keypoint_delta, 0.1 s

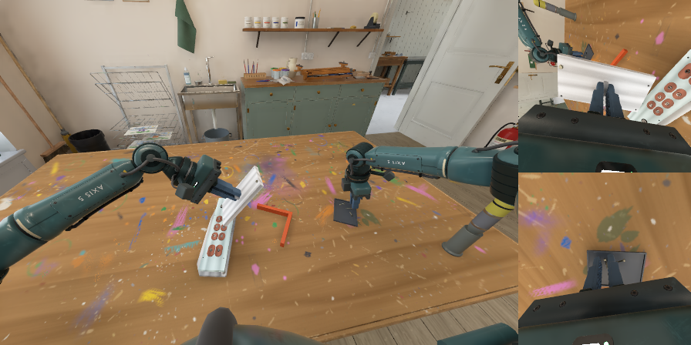R 346 485 464, 21 98 -2, -9 0 -100, 12. L -64 332 351, 77 62 14, -61 79 -12, 6. Base. Camera 1280, 0 60 80, 100 0 0

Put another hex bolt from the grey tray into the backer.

R501507501500500500500500500 L500500500504495501496505499 B500500500
